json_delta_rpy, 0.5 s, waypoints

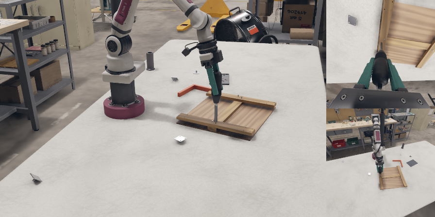R 406 -84 926, 26 -4 -96, 18 98 0, 36. Camera 624 -1317 1419, -30 86 -41, 95 31 -4

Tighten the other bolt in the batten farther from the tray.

{"arm": {"position": {"x": 0.0, "y": 0.2, "z": -2.1}, "rotation": {"roll": 0.1, "pitch": -0.1, "yaw": 0.0}, "grip": 0.00}}
